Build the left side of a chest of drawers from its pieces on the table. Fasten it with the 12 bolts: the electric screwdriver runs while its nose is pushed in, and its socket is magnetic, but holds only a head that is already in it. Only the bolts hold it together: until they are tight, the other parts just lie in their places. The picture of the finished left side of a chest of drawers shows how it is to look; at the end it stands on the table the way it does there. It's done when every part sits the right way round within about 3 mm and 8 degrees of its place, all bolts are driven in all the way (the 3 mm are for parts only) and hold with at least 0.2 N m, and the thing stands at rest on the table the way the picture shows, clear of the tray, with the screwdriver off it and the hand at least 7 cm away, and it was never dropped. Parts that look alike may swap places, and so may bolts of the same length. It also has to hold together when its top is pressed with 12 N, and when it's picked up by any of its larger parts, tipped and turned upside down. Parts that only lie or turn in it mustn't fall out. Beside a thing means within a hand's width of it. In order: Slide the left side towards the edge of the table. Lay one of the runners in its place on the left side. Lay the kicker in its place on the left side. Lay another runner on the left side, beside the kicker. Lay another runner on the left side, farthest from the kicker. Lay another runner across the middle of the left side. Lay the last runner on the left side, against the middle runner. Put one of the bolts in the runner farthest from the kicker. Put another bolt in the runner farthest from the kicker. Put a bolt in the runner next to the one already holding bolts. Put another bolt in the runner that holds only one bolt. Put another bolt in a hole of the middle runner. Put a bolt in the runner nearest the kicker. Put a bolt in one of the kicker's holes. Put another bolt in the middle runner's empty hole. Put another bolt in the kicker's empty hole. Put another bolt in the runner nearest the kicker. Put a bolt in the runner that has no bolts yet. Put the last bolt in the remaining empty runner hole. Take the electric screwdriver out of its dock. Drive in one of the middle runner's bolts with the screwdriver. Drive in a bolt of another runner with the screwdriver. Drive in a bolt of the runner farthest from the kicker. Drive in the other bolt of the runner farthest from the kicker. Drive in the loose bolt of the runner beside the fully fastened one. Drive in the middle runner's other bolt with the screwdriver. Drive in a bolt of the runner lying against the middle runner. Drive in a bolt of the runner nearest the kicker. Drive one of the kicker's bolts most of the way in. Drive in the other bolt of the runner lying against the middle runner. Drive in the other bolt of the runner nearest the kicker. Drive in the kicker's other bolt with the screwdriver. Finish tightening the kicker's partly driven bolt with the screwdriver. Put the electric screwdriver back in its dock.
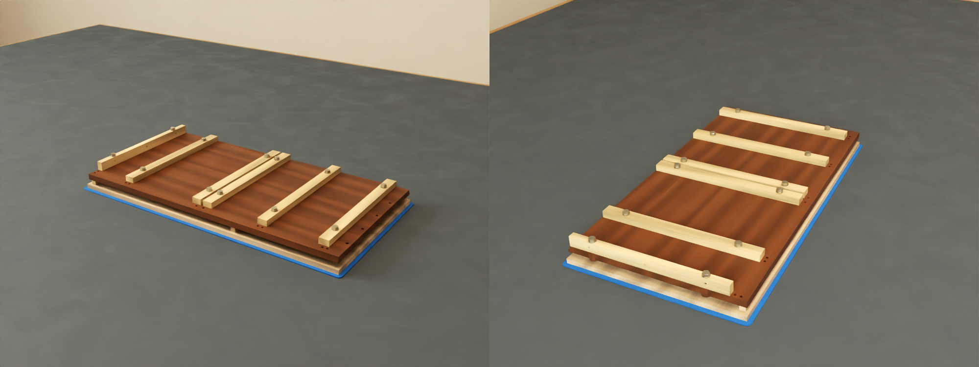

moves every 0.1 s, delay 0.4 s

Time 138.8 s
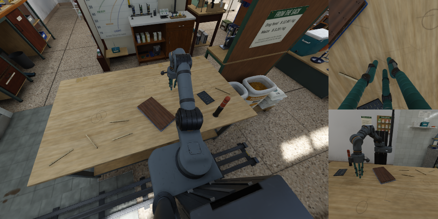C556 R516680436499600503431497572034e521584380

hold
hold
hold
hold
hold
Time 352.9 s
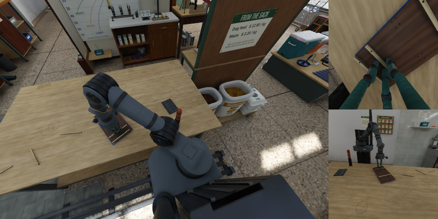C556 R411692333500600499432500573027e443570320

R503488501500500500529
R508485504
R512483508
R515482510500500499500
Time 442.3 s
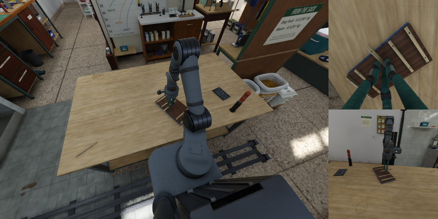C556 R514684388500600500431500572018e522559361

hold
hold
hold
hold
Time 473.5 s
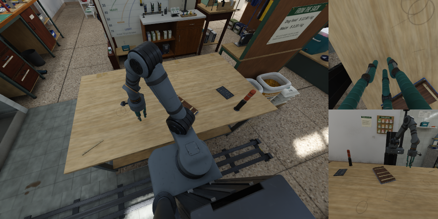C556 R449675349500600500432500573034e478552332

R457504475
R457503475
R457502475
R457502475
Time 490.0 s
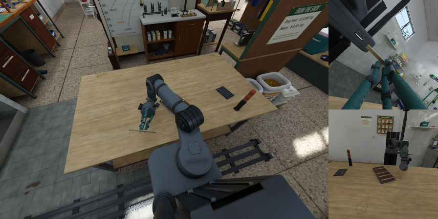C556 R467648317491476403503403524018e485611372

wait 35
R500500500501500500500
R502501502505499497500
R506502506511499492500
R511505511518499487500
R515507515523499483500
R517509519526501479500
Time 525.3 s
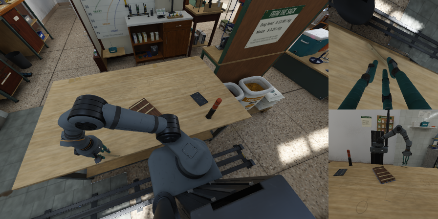C556 R402689292500600500490500400034e441571296

R500500500
hold
hold
hold
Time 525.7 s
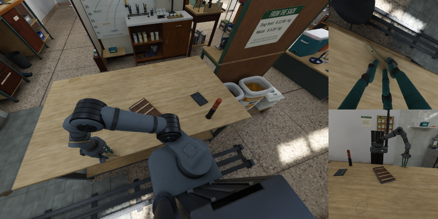C556 R403695293500600500490500401034e439575296

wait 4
R500502500
R500503500
R499504500
R499504500
R500504500
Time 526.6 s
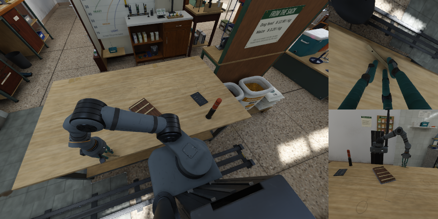C556 R403695293500600500490500400034e439575296

R500500500
hold
hold
hold
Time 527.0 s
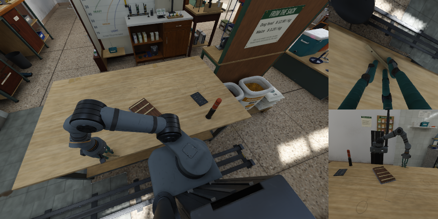C556 R402696293500600500490500401034e438576296

hold
hold
hold
hold
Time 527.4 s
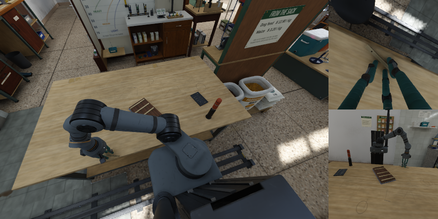C556 R403696293500600500490500400034e439575296

hold
hold
hold
R500498500
R500497500500500500480
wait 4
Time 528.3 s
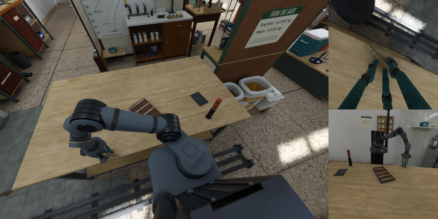C556 R403695293500600500490500401034e439575296

hold
hold
hold
hold
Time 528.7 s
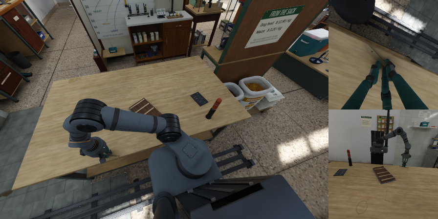C556 R403695293500600500490500401018e439575296

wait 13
R500496501
R501489502
R506483508500502500500
R514480517500506500500
R521481526500514500500
R526486532499523499500
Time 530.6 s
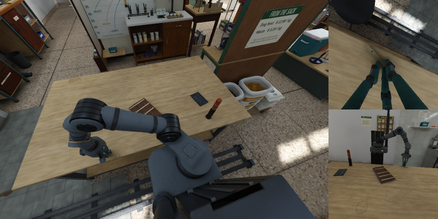C556 R403693293500600500490500400018e440573296

R529490534499529499500
R529493534500532499500
R529495534500534499500
R528496535500535499500
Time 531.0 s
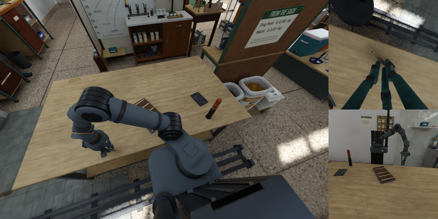C556 R412685305499600499465499406018e448565304

R528495537500536499500
R528496537500536499500
R529497537500535500500
R529497537501535500500
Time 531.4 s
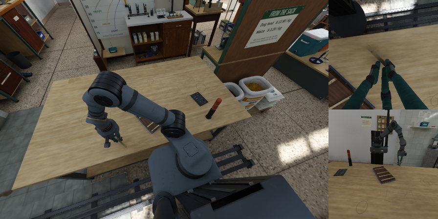C556 R425682320499600499423499436018e457560314

R530497537501535499500
R529498537500536499500
R529499537500536499500
R529501537501535500500
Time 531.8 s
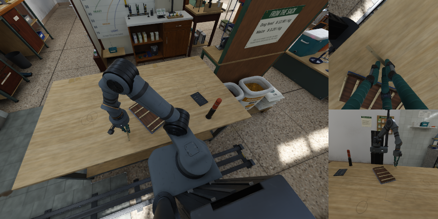C556 R437681336499600500401499484018e466557324

R528502536501534500500
R529502536500533499500
R528503536500530499500
R525507533501524500500
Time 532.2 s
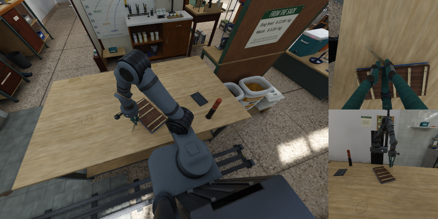C556 R450681352499600500407499537018e475556335

R520510527501516500500
R514512519
R507511511501502500500
hold
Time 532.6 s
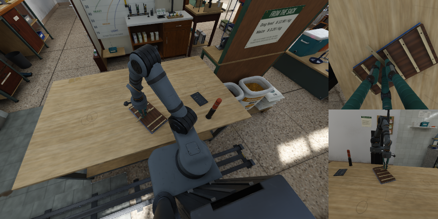C556 R461683366500600499429500571018e482558345

hold
hold
hold
hold
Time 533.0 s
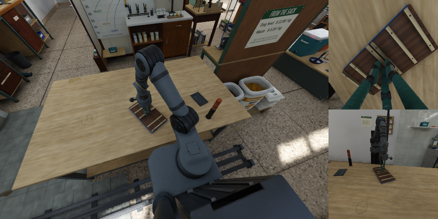C556 R464687370500600500432500573018e484561350

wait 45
R500501500
R500503500
R500505500
R501507500
R501506500
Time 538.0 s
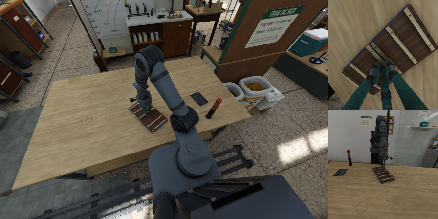C556 R464687370500600500432500573018e484561350

hold
R500501500
hold
hold
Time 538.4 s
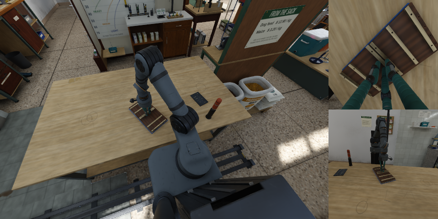C556 R464689370500600500432500573018e483563351

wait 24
R500500500499500500500
hold
R501500500
hold
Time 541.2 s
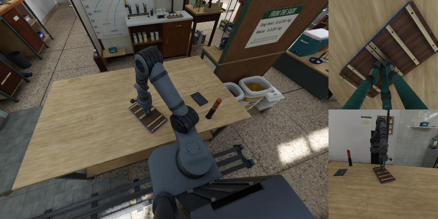C556 R464689370500600500432500573018e483563351

hold
hold
hold
hold
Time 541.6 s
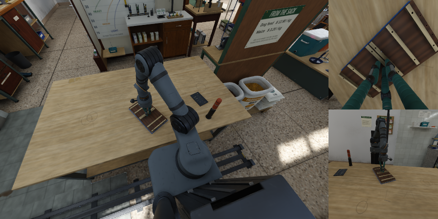C556 R464689370500600499432500573018e483563351

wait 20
R500501500
R500503500
R500505500e501506499
R500506500
R500500500e499499502
hold
hold
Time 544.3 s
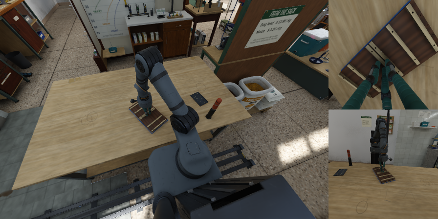C556 R464690370500600499432500573018e483563351

hold
hold
hold
hold
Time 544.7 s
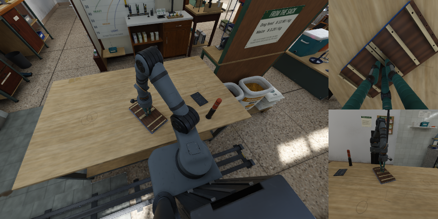C556 R464690370500600499432500573018e483564351

hold
hold
R500500500500500500514
R500500500500500500509
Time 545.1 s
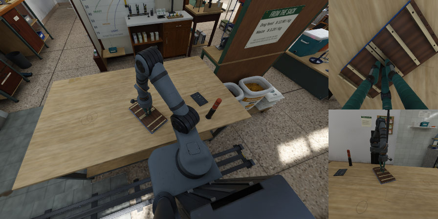C556 R464690370500600499432500573018e483564352

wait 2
R500499500
R500496500
R500492500
R501489501
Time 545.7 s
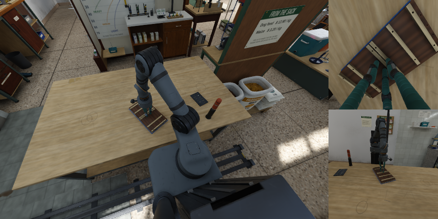C556 R464690370500600499432500573027e483563352

R503487503500500500529
R508484506
R513482509
R516481510
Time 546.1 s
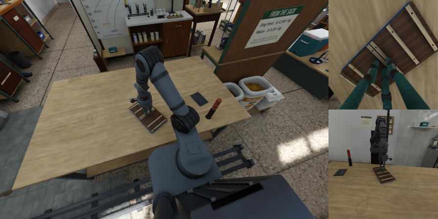C556 R464688370499600499432500573027e484561350

R515483509
R512488507
R507493505
R503497503
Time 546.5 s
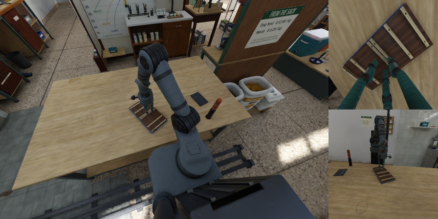C556 R469679374499600500432500573051e491557349

hold
hold
hold
hold
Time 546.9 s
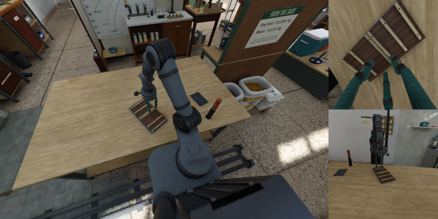C556 R473676376499600499432500573056e495555348

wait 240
B500493500
B500478500
B500462500
B500452499
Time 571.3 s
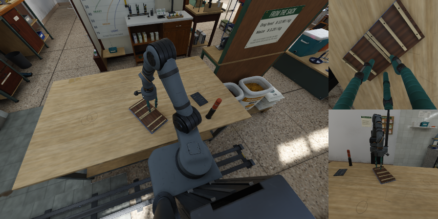C556 R473676376500600499432500573056e495555349

B501451499
B501459500
B500474500
hold
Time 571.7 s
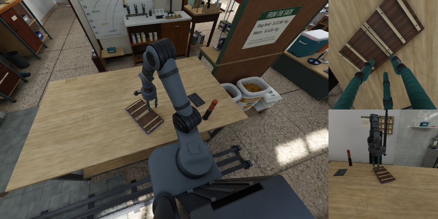C556 R473676376500600499432500573056e495555348

hold
hold
R500500500
hold
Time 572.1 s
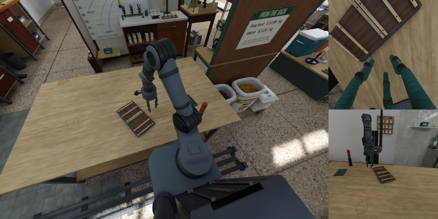C556 R472676376499600499432500573056e494555348

hold
hold
hold
hold
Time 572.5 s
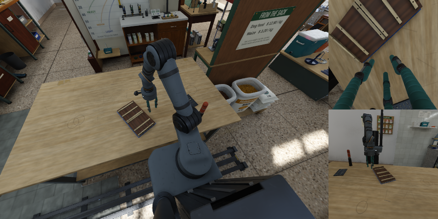C556 R473676376499600499432500573056e495555348

hold
hold
hold
hold
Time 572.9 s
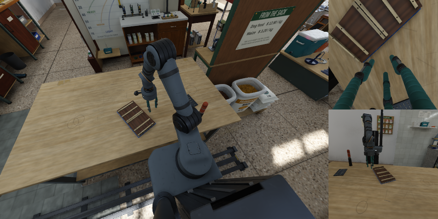C556 R473676376499600499432500573056e495555348

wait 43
R501499500500500500460
R506495502500500500460
R513492505500503500460
R523493509500511500463
R532498513500519499500
R538501516501526499500
R541503517501531498500
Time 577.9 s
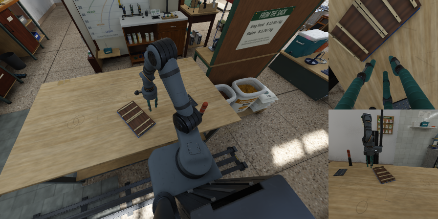C556 R476674377499600500433500574040e498553348

R542504516501533498500
R543505517502534498500
R543506517502534499500
R544506516502534499500
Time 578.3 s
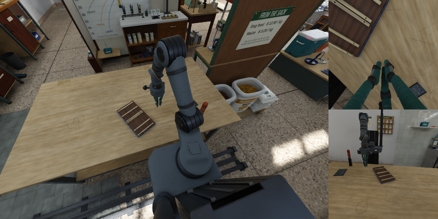C556 R491674383501600500463500593012e506553351

R542506516502534499500
R541507517502534498500
R541508517503534498500
R541508517503533499500
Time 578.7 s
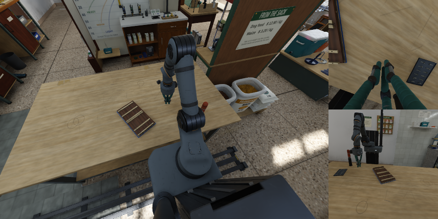C556 R510676390502600501514498599012e517554356

R542507517503532499500
R542506517503531499500
R539507515503527499500
R534507512502521499500
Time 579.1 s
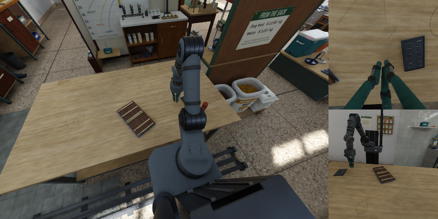C556 R530680398505600503565495576012e527557362

R526509509501512499500
R517509506
R507505503
R502501501
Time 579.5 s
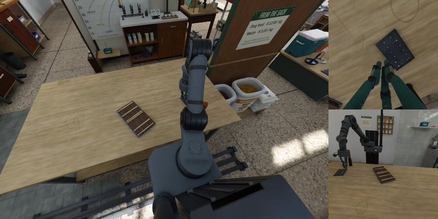C556 R545683404506600503588493547012e536562366

hold
hold
hold
hold
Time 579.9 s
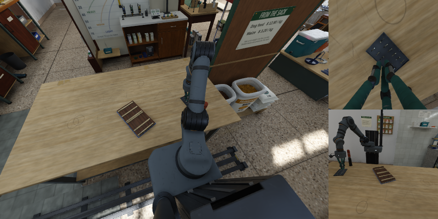C556 R549685405507600503588492546012e539564368

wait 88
R500502502
R501506504501499500500
R502511506500498500500
R504516508500497500500
R503517507
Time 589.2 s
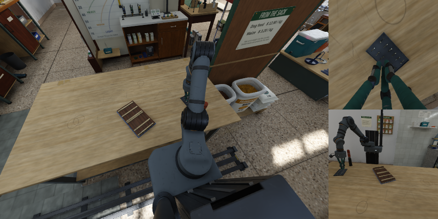C556 R549685405507600504588492546012e539564368

R502515503
R500509501
hold
R500500500
